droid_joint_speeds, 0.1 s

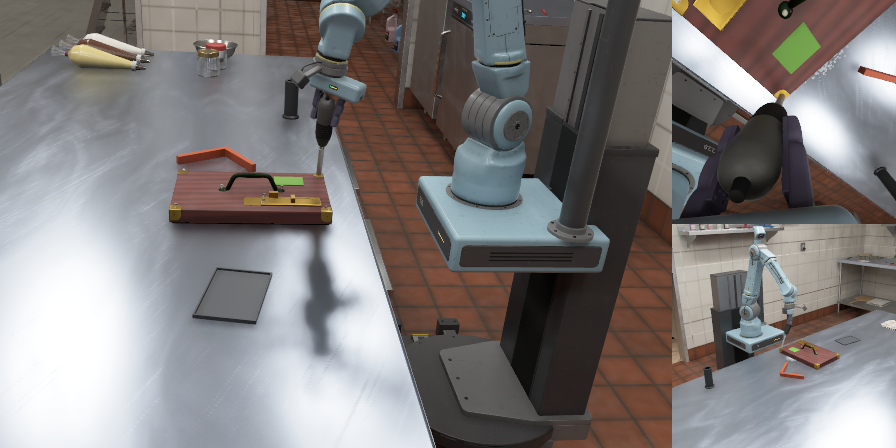R joints -23 8 -18 128 -18 41 119, 439 21 187, 17 -10 -98, 86 -47 20, 33. Torso joints 431. Base. Camera 579 1364 586, -13 -89 -43, -99 11 7

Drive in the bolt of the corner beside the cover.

[-0.18, 0.03, -0.04, 0.00, -0.33, 0.02, 0.40, 1.00, 0.000, 0.000, 0.000, 0.00]
